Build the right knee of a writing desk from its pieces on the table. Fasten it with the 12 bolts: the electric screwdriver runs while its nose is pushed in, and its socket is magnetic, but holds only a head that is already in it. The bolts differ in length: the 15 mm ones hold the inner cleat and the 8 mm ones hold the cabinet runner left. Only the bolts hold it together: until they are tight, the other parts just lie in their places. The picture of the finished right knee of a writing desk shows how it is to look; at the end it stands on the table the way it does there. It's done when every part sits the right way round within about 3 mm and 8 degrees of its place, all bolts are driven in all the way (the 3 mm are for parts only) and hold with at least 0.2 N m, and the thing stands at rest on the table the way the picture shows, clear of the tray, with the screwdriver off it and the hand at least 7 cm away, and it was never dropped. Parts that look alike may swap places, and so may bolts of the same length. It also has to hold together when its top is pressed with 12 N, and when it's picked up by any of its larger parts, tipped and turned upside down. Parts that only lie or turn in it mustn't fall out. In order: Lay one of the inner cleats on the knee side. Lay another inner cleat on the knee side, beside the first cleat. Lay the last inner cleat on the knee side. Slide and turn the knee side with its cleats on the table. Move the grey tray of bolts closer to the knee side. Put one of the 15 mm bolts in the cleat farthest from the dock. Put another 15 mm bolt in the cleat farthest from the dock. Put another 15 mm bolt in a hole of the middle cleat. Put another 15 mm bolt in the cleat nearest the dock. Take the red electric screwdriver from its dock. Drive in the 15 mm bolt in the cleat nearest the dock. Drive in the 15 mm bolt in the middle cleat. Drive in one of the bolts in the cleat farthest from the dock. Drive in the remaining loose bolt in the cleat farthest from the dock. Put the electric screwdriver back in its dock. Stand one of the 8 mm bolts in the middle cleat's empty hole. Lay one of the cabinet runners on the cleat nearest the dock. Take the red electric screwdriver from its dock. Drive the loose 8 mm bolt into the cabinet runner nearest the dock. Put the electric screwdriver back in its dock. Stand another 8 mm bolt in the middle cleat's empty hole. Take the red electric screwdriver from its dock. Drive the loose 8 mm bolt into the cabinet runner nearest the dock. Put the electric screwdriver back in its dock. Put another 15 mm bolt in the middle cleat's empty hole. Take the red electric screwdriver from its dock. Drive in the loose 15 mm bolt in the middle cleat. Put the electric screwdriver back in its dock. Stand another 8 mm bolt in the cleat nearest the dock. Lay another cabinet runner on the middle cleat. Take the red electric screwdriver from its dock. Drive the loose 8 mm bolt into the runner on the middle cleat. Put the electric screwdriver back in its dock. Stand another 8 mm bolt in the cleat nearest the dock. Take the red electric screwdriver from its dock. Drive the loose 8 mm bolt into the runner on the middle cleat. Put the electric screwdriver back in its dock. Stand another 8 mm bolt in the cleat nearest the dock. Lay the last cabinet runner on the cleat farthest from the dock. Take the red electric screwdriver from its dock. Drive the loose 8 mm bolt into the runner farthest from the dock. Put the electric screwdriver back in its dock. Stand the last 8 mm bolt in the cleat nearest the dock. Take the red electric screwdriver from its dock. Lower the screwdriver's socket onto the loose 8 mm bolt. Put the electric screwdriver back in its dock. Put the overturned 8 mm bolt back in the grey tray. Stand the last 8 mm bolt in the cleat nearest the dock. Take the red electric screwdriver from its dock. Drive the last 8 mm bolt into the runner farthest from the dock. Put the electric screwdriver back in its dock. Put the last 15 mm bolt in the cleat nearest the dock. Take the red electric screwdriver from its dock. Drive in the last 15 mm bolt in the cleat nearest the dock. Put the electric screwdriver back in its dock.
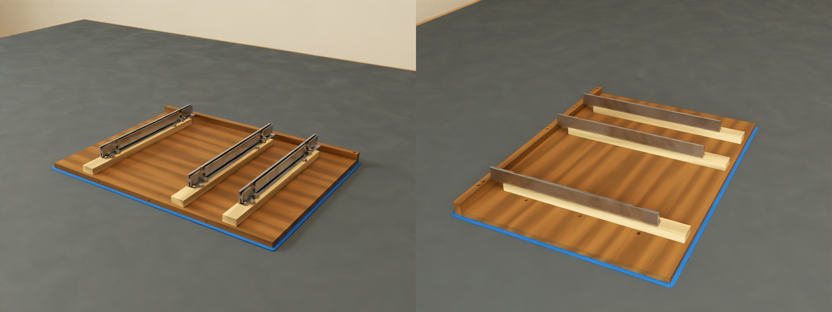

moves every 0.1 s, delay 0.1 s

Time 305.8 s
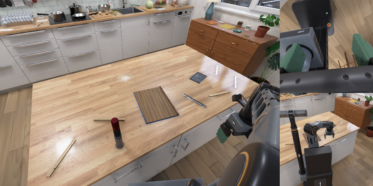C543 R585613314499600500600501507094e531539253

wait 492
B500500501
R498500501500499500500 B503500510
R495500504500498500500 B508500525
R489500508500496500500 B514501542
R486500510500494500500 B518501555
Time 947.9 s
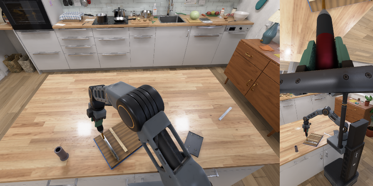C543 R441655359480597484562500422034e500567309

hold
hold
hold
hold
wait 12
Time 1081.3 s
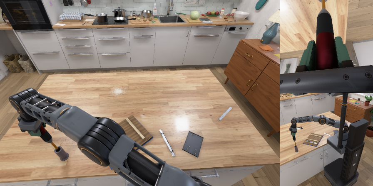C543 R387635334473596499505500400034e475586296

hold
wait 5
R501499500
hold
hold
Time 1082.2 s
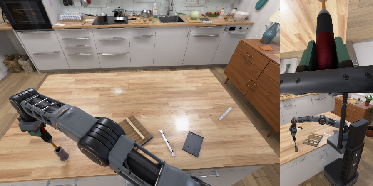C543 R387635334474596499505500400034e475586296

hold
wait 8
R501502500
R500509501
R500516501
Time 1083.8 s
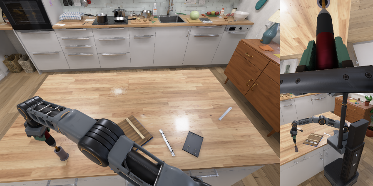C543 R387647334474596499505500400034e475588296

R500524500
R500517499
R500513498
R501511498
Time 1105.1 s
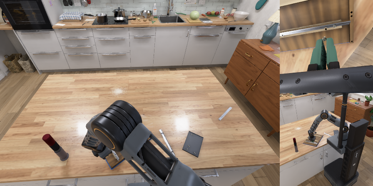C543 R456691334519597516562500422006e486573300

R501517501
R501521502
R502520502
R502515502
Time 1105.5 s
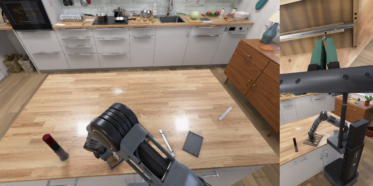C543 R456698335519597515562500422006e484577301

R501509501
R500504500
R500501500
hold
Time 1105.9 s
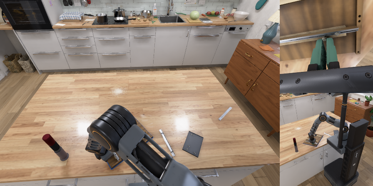C543 R457702335519597516562500422006e483580303

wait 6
R500501500
hold
R500501499
R500501499
R501502499
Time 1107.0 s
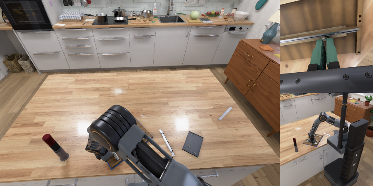C543 R457702335519597516562500422006e482581303

R501503500
hold
hold
hold
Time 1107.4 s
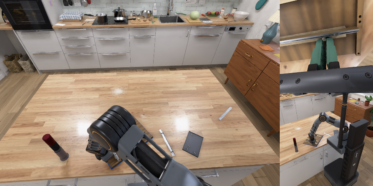C543 R457703335519597516562500422006e482581303

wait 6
R500501500
R500502499
hold
R501501499
hold
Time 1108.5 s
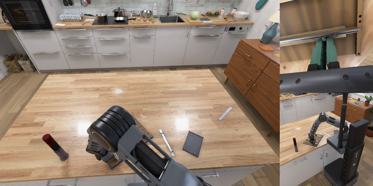C543 R457703335519597516562500422006e482582303

hold
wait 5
R501500500500500500515
R501500500500500500507
hold
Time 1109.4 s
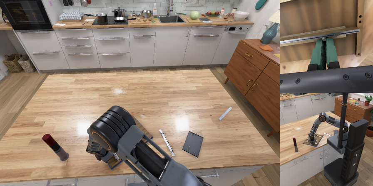C543 R457704335519597516563501422006e482582303

hold
hold
hold
hold
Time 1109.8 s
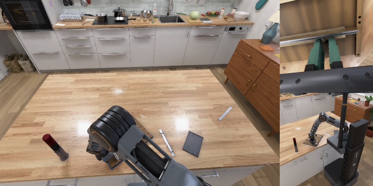C543 R457704335519597516562501422013e482582303

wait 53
R499499500
R498494499
R498487498
R501479499500501499500
R505474502500502500500
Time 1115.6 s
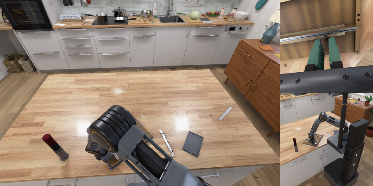C543 R457701334519597516563501422013e483580302

R518479512500505500500
R531487522500508500500
R537491525500511500500
R538492525500513500500
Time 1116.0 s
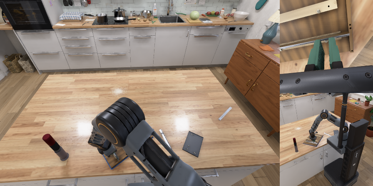C543 R464692339520597514557501418013e489572304

R539492525500514500500
R541492525500515499500
R542491526500515499500
R541491526500515500500
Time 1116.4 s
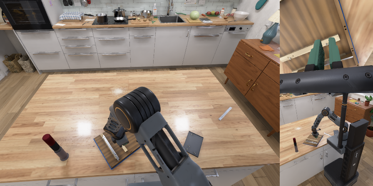C543 R481689350522597510538500408013e499569310

R539491525500514500500
R537491524500513500500
R536492522500511499500
R533494520500508499500
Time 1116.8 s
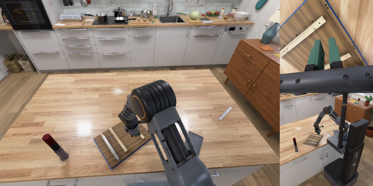C543 R498685361523597504517500402013e510567316

R525496516500505500500
R516497509
R508498503
R503499501501500499500
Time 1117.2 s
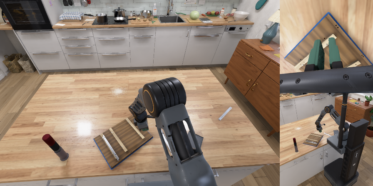C543 R509683368524597502509500400013e517567319

hold
hold
hold
hold
hold
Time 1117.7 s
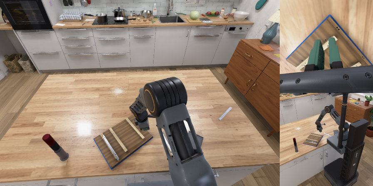C543 R510682368525597503509501400013e517567319

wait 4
B499500497
R503500501500501500500 B497500492
R507500501500502500500 B494500485
R511500502500502500500 B491500478
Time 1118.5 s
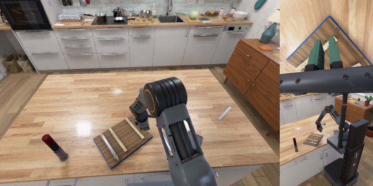C543 R510682368525597503509501400013e517567319

R513499503500503500500 B488500471
R514499503500503500500 B485500464
R513500502500503500500 B483501458
R513500502500503500500 B481501453
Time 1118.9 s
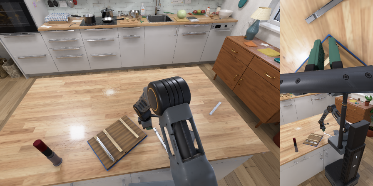C543 R516682370525597502505500400013e520567320

R512500502500503500500 B478501447
R510500501500502500500 B476501443
R510500501500502500500 B474502437
R511500502500503500500 B473502433
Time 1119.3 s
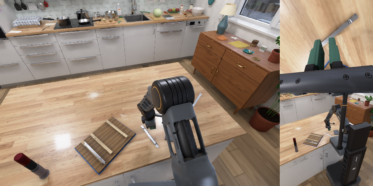C543 R521682370525597500501500400013e523567321

R510500502 B471502431
R507500501500502500500 B469502428
R506499500 B468502424
R507499501500501500500 B467503420
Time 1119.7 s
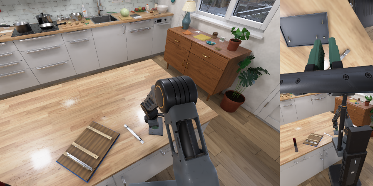C543 R525683371525597499497500400013e525567322

R508500501500502500500 B467503417
R506500500 B466503418
R502500500 B465503418
R501499499 B465503417
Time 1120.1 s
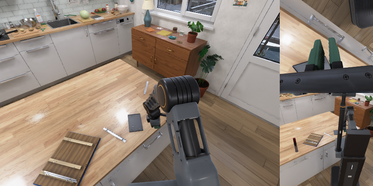C543 R527683371525597499495500400013e526567322

R501500500 B466503417
B466503417
B466503419
R498500500 B467503421
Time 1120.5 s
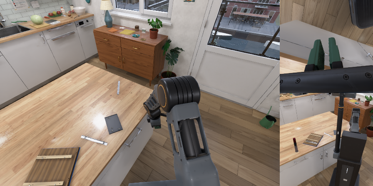C543 R528683371525597499495500400013e526567322

R496500500 B468503423
R495500500500499500500 B469503427
R494500499500498500500 B470503431
R493499499 B472502434
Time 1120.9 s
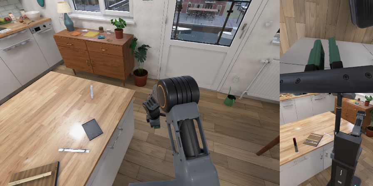C543 R527683371525597499495500400013e526567322

R492500499500498500500 B475502440
R491501500500498500500 B477502442
R492500499500498500500 B479502448
R490500499500498500500 B481502454
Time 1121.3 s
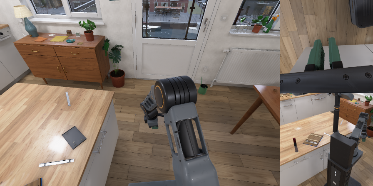C543 R523682371525597500498500400013e524567322

R489500498500498500500 B483502459
R489500498500498500500 B485502465
R489500498500497500500 B488501472
R488500498500497500500 B491501479
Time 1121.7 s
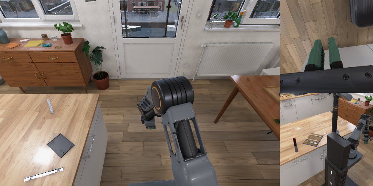C543 R519682370525597501502500400013e522567321

R487500498500497500500 B494501484
R488500498500497500500 B497501489
R489500498500498500500 B501501495
R490500498500498500500 B510501497
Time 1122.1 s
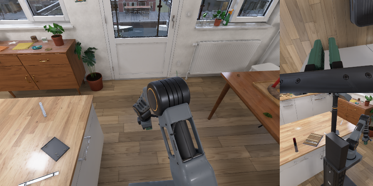C543 R514682369525597502506500400013e519567320

R492500498 B522501497
B534501493
R503501502 B544500489
R506501502 B554500489
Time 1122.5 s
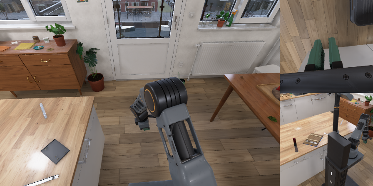C543 R510682369525597503508501400013e517567320

B560499491
B563499492
B564499493
R499499500 B560499494
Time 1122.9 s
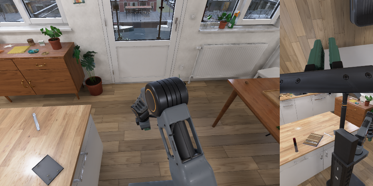C543 R512683369525597502508500400013e518567320

B556498495
R499500499 B548498495
R499500499 B538498497
R498499498500499500500 B526498500
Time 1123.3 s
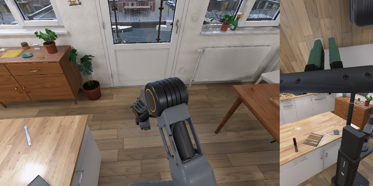C543 R511683368525597502508500400013e518567319

R497499498 B514499501
R497500498500499500500
R497499497
hold
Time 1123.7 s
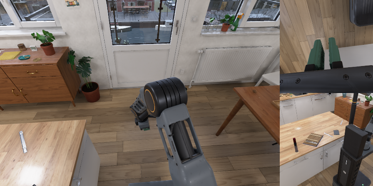C543 R510683368525597502509500400013e517567319

hold
hold
R501500500
hold
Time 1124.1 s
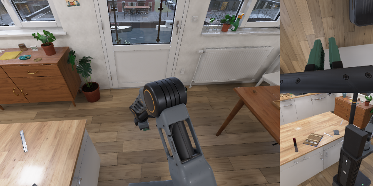C543 R510682368525597502509500400013e517567319

hold
R501500500
hold
R500500500 B500500500
B507500500
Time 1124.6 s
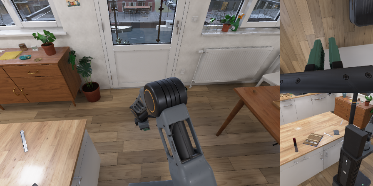C543 R510683368525597502509500400013e517567319

B520500500
B530500501
R498501502 B530500503
B519500503
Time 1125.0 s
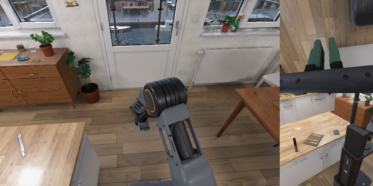C543 R510683368524597502509500400013e517567319

R498499498500499500500 B507500504
R498499497 B503500507
R496500498500499500500 B505500512
R493501499500498500500 B508500519
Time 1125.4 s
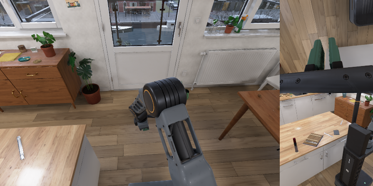C543 R509682368524597503510500401013e516567320

R490500497500498500500 B511500526
R488499496500497500500 B513501534
R487500497500497500500 B516501540
R487500496500497500500 B518501546
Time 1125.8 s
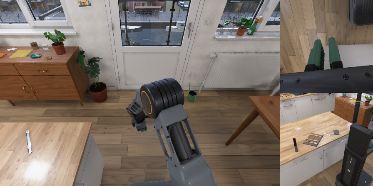C543 R505682367524597503514500401013e514567318

R489500497500497500500 B520501550
R490500497500497500500 B522501557
R490500497500498500500 B525502562
R490500496500498500500 B527502567
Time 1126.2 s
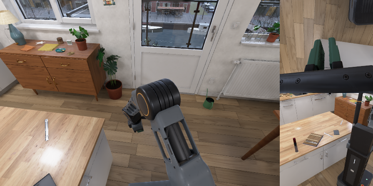C543 R500682365524597505518500402013e512567317

R491500497500498500500 B528502569
R494500497500498500500 B529502573
R494500497500498500500 B531503577
R493500497500498500500 B532503580
